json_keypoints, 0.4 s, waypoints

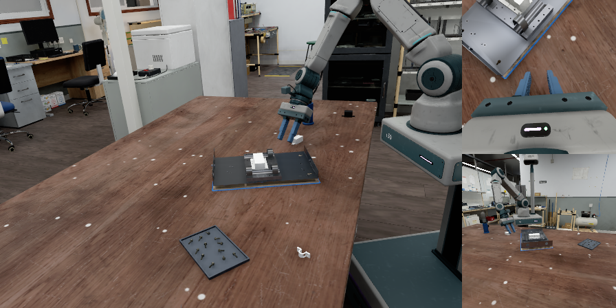R 506 -156 41, 46 36 -81, 61 -79 0, 33. Base. Camera 805 971 497, -8 -91 -40, -99 12 -7
{"arm": {"points": [450.0, -198.8, 138.2, 489.5, -135.2, 40.8, 521.7, -177.2, 40.8]}, "base": [0.0, 0.0, 0.000]}

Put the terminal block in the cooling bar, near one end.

{"arm": {"points": [445.8, -200.8, 166.4, 485.4, -137.2, 69.0, 517.6, -179.2, 69.0]}}
